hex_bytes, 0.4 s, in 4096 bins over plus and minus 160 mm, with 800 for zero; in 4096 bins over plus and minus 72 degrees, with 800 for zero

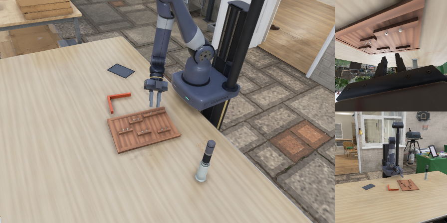R 0 784 891, -1 70 -72, 94 25 23, 25. Base. Camera 1641, 6 68 73, 100 -8 0

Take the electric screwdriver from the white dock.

3717F674D7546ED4C8B20800800800
